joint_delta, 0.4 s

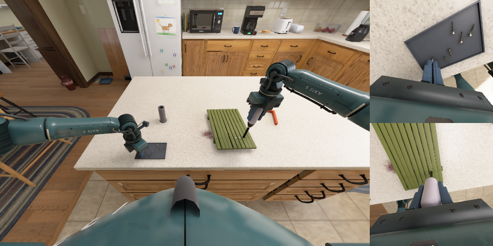R joints 79 51 -76 86 -98 95 31, 519 -311 181, 2 0 -100, 3 -100 0, 33. L joints 79 46 -107 100 -103 67 19, 435 217 15, 0 0 -100, -63 -78 0, 2. Torso joints 383. Base. Head 0 45. Camera 109 0 553, 71 0 -70, 0 -100 0

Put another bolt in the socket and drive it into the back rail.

R494500498498499492498467 L498499499496499498499498 B500500500 E499500
